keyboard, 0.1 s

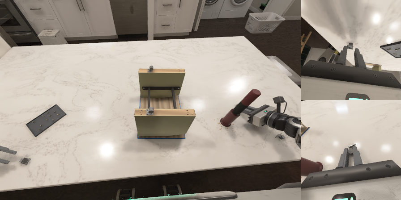R 451 530 356, -38 50 78, 90 0 44, 14. L -528 505 116, 66 74 -12, 19 -1 98, 22. Base. Head -4 53. Camera 1307, 0 80 60, 100 0 0

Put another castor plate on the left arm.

R> x14
